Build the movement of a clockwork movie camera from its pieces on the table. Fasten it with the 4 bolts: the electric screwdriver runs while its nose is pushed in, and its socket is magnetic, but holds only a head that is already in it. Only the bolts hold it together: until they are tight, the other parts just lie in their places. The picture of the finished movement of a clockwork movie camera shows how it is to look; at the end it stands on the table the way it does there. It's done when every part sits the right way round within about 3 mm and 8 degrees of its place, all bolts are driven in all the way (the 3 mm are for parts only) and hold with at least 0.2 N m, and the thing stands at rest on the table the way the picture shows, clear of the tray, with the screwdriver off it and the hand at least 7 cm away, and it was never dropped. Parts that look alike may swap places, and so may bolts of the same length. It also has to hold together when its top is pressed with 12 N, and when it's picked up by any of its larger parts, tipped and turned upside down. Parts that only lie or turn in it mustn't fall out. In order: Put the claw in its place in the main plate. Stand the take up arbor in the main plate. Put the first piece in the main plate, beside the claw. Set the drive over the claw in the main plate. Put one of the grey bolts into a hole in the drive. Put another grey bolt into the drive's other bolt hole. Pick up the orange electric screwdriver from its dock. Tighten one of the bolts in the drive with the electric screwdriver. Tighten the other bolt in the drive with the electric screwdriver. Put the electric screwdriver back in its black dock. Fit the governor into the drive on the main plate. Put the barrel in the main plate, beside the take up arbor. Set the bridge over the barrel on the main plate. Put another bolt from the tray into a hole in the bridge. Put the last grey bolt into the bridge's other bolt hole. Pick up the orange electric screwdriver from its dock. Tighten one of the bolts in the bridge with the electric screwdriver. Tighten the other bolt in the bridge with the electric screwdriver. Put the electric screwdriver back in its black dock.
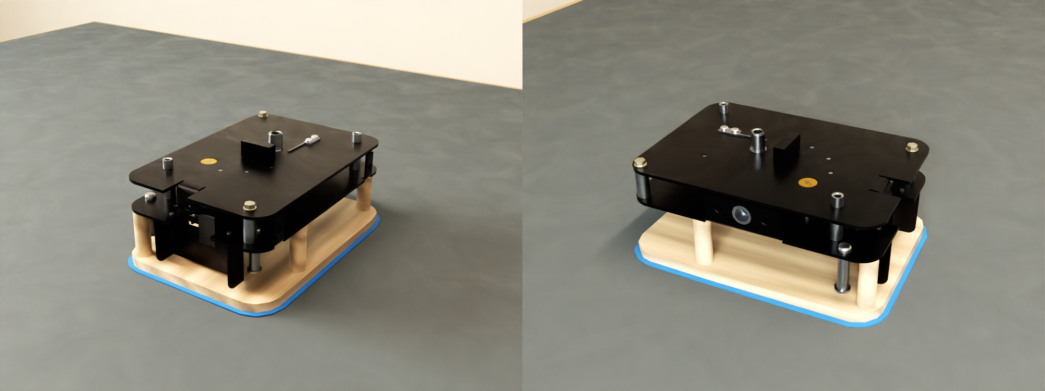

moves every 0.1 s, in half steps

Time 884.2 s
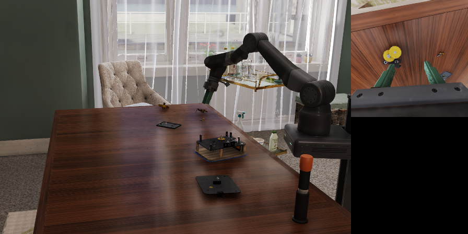C516 R544642828466590472523480405066e602547770

R502528546507478510500
R499526532505486506500
R499518516505494504500
R500510504
R500504500
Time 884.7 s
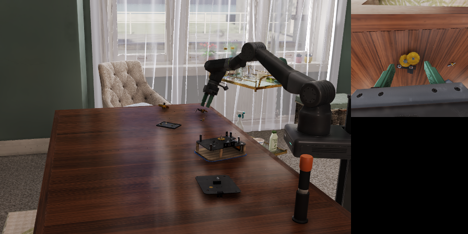C516 R544649837464589472536485408066e601558775

hold
R501498497
hold
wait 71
R501498497500500500503
R500500496
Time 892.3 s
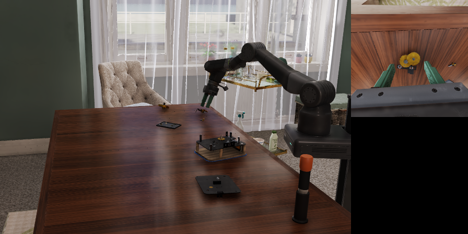C516 R544649837464589472535485408066e601558775

R501504493500500500496
R501512493
R499520494
R497522495
R497518495
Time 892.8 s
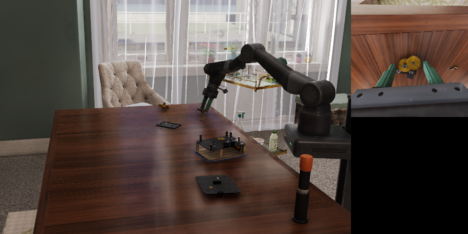C516 R543654835464589472535485408062e600560776

R498510496
R501506497
hold
R502498499
hold
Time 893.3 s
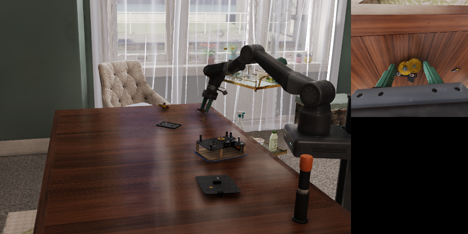C516 R543656835464589472535485408062e600561776

R502498499
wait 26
R503498496
R503500496500500500460
R501498497500500500460
R502498499500500500460
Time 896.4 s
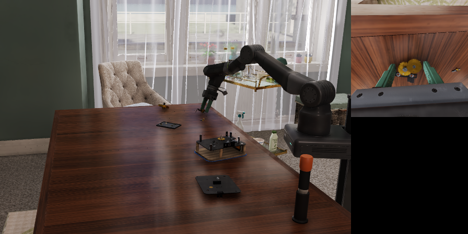C516 R543656835464589472535485408062e600561776

hold
R501498497501500502460
R501498497501500502490
R501498497500500500490
R502498499500500500490
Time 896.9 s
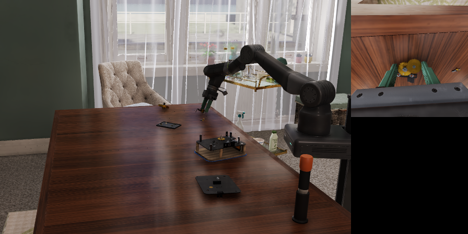C516 R543656835464589472535485408053e600561776

hold
hold
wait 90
R503496496
R504492498
R504484498
